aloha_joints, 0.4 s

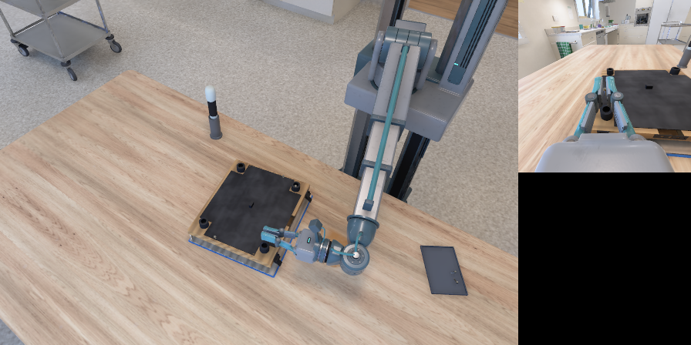R joints -17 74 123 124 -90 -90 -73, 768 -21 144, 29 -96 -1, -96 -29 -2, 5. Torso joints 605. Base. Camera 1216 299 1032, -52 -40 -76, -59 80 -2
[-0.293, 1.299, 0.123, 0.124, -1.564, -1.570, -1.275, 0.05, 0.605, 0.000, 0.000, 0.000]

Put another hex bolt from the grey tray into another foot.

[-0.296, 1.248, 0.128, 0.129, -1.564, -1.572, -1.223, 0.04, 0.605, 0.000, 0.000, 0.000]
